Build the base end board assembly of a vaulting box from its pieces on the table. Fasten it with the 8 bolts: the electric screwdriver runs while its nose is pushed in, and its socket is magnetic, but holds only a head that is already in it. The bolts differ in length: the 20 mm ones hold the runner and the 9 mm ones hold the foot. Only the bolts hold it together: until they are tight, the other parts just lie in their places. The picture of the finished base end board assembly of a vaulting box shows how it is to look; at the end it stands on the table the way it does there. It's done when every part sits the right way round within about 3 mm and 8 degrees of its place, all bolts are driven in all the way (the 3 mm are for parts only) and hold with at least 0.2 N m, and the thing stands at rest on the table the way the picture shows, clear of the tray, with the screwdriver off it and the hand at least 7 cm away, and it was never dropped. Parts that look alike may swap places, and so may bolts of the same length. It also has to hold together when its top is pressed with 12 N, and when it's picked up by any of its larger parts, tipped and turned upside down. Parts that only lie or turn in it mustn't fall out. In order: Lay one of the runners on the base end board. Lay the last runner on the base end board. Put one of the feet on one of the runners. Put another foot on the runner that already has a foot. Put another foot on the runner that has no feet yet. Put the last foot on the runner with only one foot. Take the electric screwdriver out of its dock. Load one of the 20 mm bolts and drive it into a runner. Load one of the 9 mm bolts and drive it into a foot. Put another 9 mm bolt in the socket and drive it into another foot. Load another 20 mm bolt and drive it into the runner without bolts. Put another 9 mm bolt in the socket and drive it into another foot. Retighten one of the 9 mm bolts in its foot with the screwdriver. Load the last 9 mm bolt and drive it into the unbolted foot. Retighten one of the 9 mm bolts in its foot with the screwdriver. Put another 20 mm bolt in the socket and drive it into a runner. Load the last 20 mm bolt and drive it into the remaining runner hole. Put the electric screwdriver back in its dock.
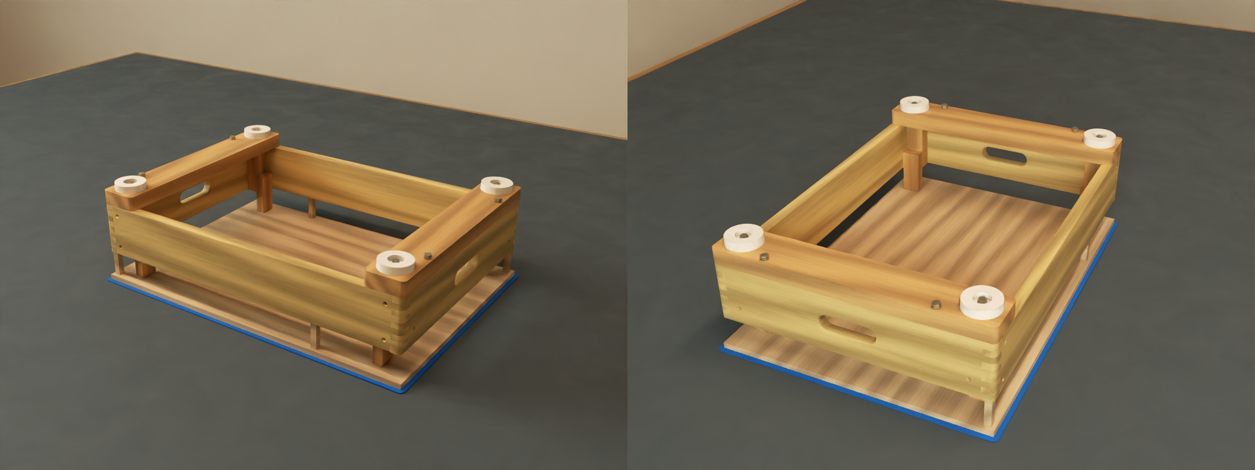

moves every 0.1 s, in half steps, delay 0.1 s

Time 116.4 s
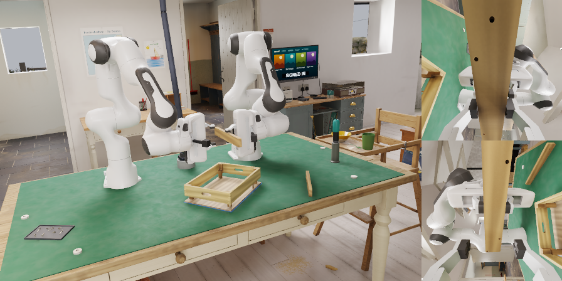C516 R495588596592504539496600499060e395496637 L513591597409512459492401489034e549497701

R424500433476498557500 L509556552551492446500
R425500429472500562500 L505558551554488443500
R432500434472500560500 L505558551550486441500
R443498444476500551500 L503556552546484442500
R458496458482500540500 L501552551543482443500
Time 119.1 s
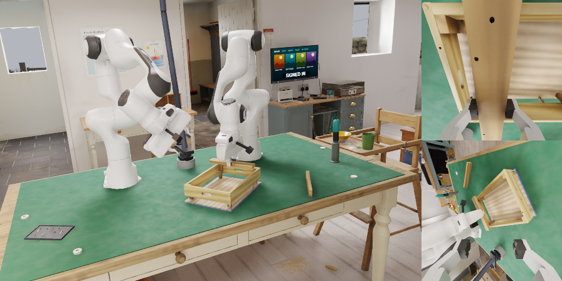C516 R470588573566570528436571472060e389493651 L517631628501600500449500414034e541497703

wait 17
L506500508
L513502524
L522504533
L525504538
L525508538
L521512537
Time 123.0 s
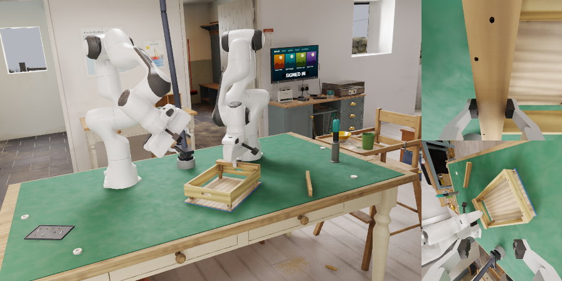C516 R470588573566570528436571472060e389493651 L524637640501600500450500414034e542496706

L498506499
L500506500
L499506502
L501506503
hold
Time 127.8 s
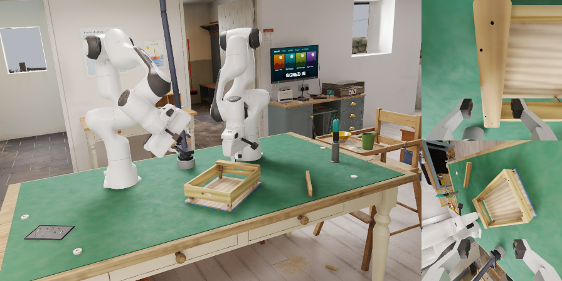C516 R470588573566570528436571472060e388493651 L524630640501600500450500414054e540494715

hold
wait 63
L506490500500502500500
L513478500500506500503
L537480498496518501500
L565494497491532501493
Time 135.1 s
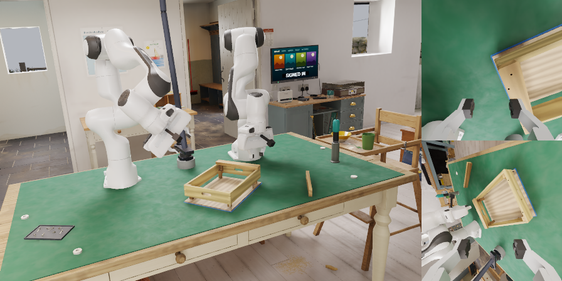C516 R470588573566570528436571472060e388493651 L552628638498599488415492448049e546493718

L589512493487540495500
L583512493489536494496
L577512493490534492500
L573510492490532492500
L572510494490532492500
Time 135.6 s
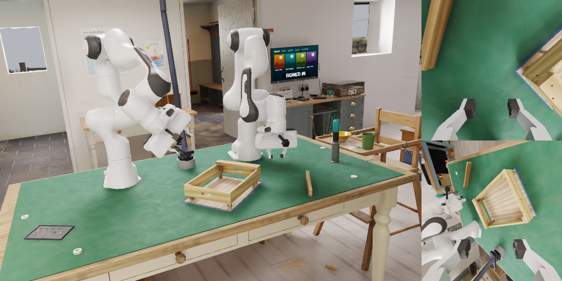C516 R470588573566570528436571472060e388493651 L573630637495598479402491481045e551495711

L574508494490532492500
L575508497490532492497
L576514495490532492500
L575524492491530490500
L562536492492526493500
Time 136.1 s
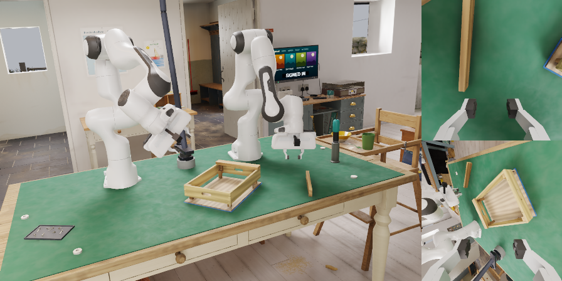C516 R470588573566570528436571472060e388493651 L593634635494596471401497512042e554498701

L540546495496516494500
L520548497497508497500
L507538498e501524454
L501524498
L499510497
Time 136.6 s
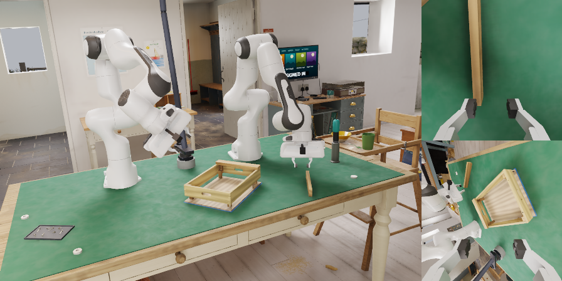C516 R470588573566570528436571472060e389493651 L599644634494595469402500521042e556504688

hold
hold
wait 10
L500502500
L508510501
L517520500
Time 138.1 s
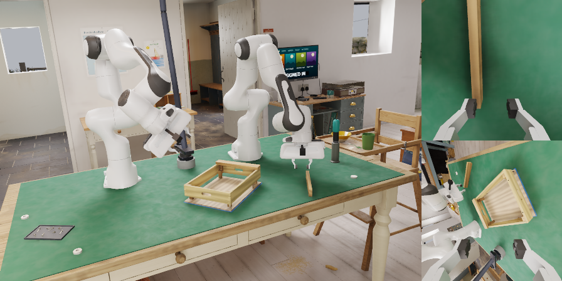C516 R470588573566570528436571472060e389493651 L599644634494595469402500520042e557505687

L522524499
L522524497
L520522497
L516522497
L510518497
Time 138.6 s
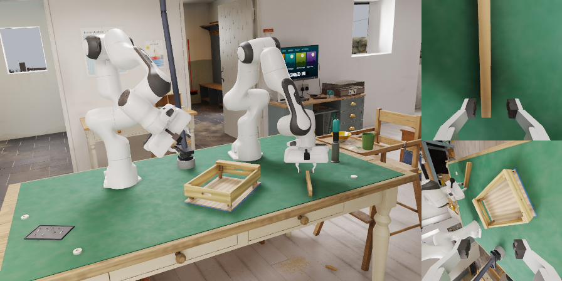C516 R470588573566570528436571472060e388493651 L604650633494595469402500520042e560509680

L504514499
L500510500
L500508500
hold
hold
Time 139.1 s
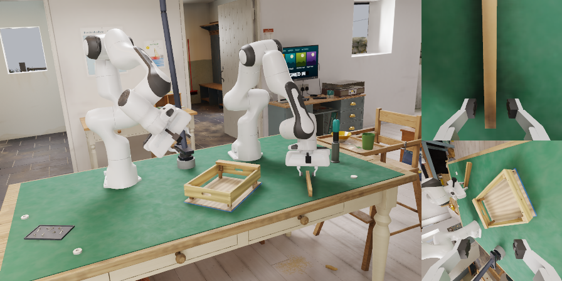C516 R470588573566570528436571472060e389493651 L605654633494595469402500520042e560511678

L500500500500498500460
L500500500500498500460
L500500500500500500460
L500500500500500500463
hold
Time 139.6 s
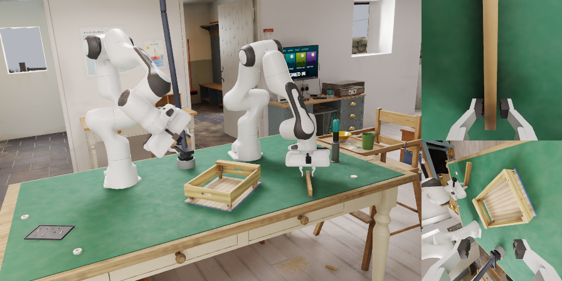C516 R470588573566570528436571472060e388493651 L605654633494595469402500520013e560511678

hold
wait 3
L500496500
L501492498
L501484498
L501478498
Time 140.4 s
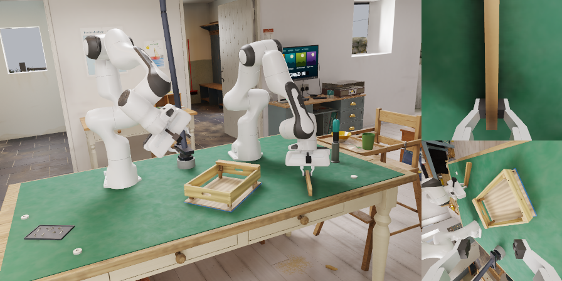C516 R470588573566570528436571472060e389493651 L605653633494595469402500520013e560510679

L500474500
L500474500
L499484502
hold
hold
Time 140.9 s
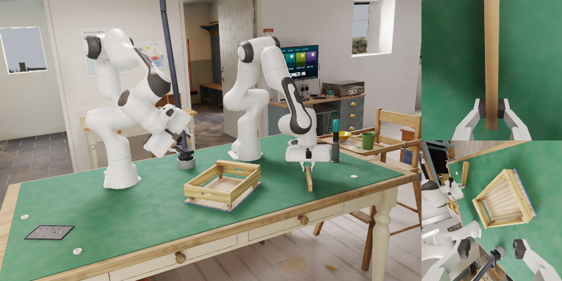C516 R470588573566570528436571472060e388493651 L605647633494595469402500520013e559507683

hold
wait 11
R504500501500500500503 L500494500
R517500506 L501478498
R533500514500498500495 L493464495499500502500
R554500521 L468454493498496506500
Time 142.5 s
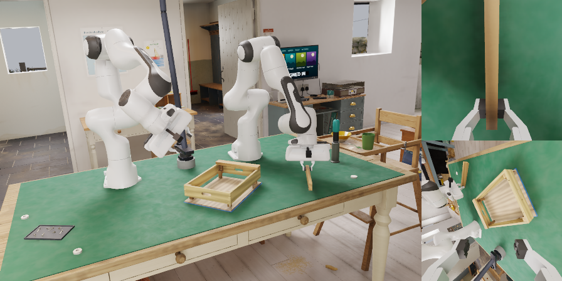C516 R472588574566570528436571472063e389493650 L605644633494595469402500519013e558505687

R568500528500500500494 L442452490496490511500
R580500537 L421458485495486515500
R582500537 L409466481493486519500
R578508536 L402464476495486520500
R568518530 L402460472495486521500
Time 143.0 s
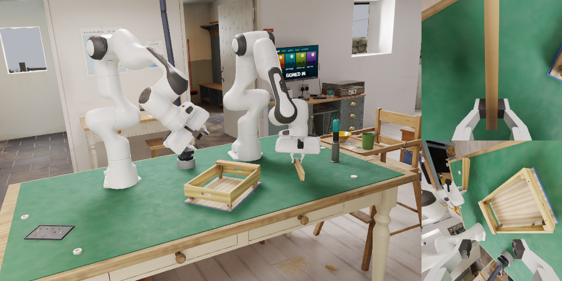C516 R491588582565570529436571472057e394494647 L587634629487592464401489509013e553498700

R555528524500502500503 L402462472495486521500
R543528517 L403464474495486521500
R530524513498500499496 L406464478495486520500
R517516506 L408462478497486520500
R508508503 L405462479496486522500
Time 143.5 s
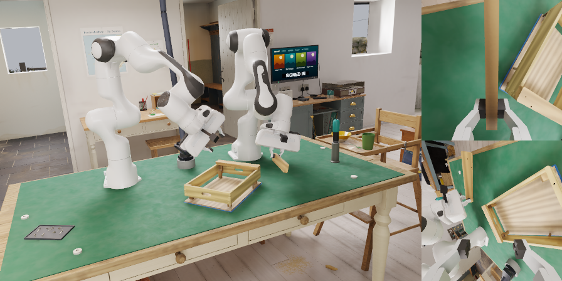C516 R503595587565570528436571472060e399496641 L562624623476587458404471495013e548495710

L402464478496488522500
L401466480496488522500
L404466479496488522500
L404466477496488522500
L404464477498488523500
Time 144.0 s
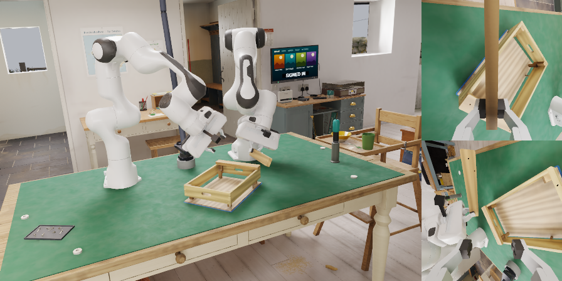C516 R503595588565570528436571472056e399496641 L536614617465580452414452484013e544494715

L408464478498488523500
L412462480498488523500
L410464479499490521500
L414466480500490519500
L425470484500492517500
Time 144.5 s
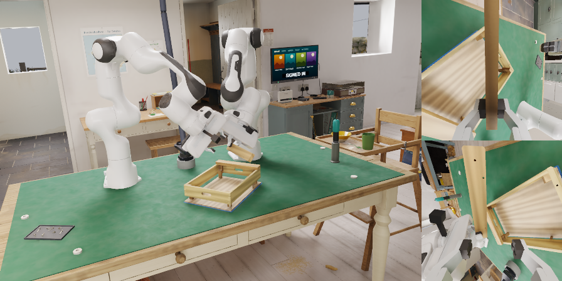C516 R503595588565570528436571472056e399496641 L512605612456572447427436475013e541494716

L441474488499494515500
L459482490499496510500
L475488493500498506500
hold
hold
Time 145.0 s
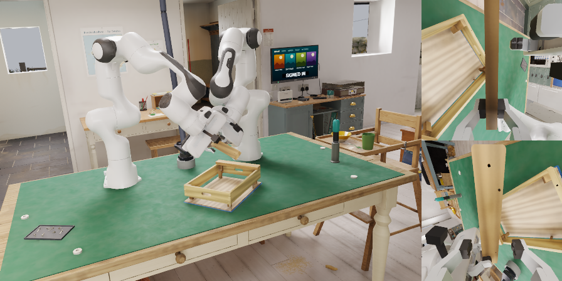C516 R503595588565570528436571472056e399496641 L500600609452568445435430471013e540494715

L500500500
hold
hold
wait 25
R506506502
R513512505
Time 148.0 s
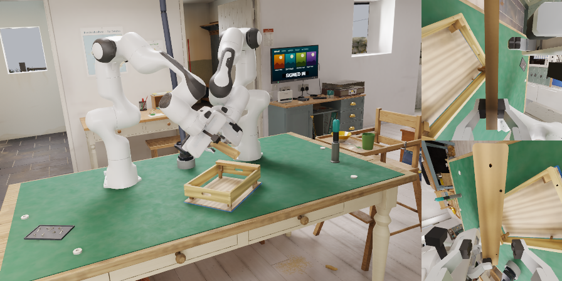C516 R504596588565570528436571471056e399496641 L500600609451568445435430471013e540494715

R518518509
R518516510503502499500
R516514508
R513512505
R509510503
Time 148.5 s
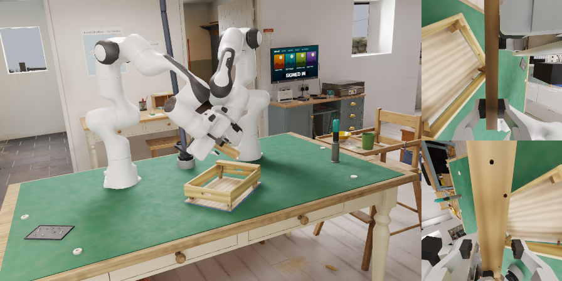C516 R508600590566570528436572473056e402498637 L500600609451568445435430471013e539494715

R507506505
hold
R502502501
hold
R500500500500500500460
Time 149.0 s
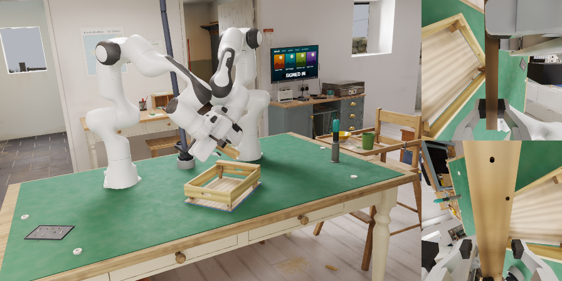C516 R509601590566570528436572473056e403498636 L500600609451568445435430471013e540494715

R500500500498500499460
R500500500498500499460
R499500502500500500460
R500500500500500500465
R500500500
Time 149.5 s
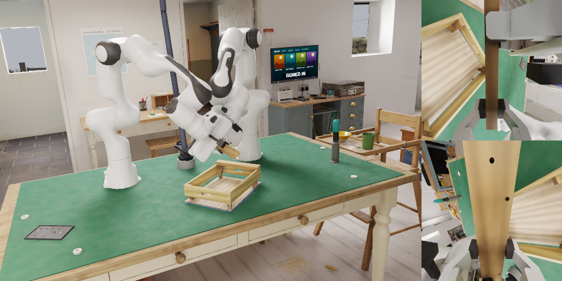C516 R509601590566570528436572472034e403498636 L500600609451568445435430471013e540494715

hold
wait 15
L500500500499500502529
hold
hold
hold
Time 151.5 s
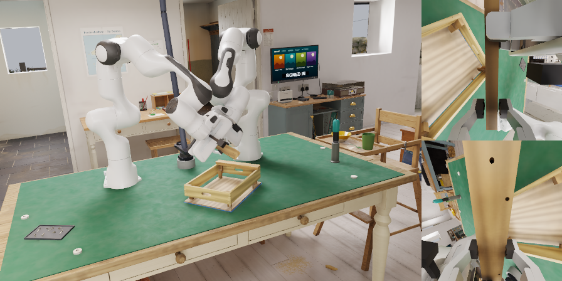C516 R509601590566570528436572472034e403498636 L500600609451567445435429471035e540494715

hold
hold
R497504497 L503496503
R489514488 L513488511
R481528481496496505500 L530478517501500498500
R470544483485488514500 L551474522503500497500
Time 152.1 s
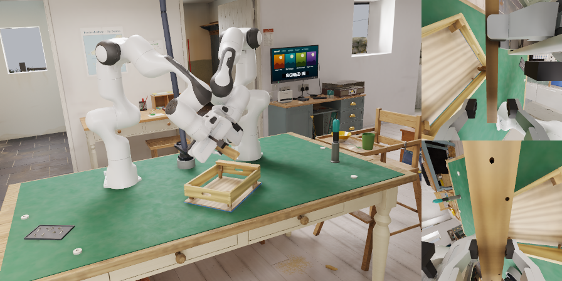C516 R508603589566570528436571472034e404499635 L502598610451567445435429471042e541493720

R467552492470478525500 L572482519505500493500
R473550503460470535500 L589502506508502490500
R481544512456462542500 L596520491510502489504
R481542517459458545500 L598530486510500489500
R479540518463458544500 L597530483510500491500
